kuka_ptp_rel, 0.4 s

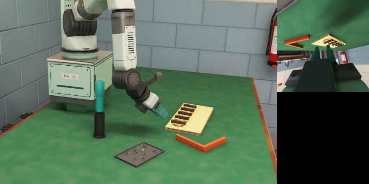R joints 46 55 0 114 75 48 14, 395 -208 90, 47 55 -69, -76 65 0, 25. Camera 577 -1385 552, -21 93 -31, 97 24 4

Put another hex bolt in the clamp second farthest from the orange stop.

PTP_REL {A1 13.55, A2 10.83, A3 -0.09, A4 -11.32, A5 -1.82, A6 15.08, A7 -1.95}
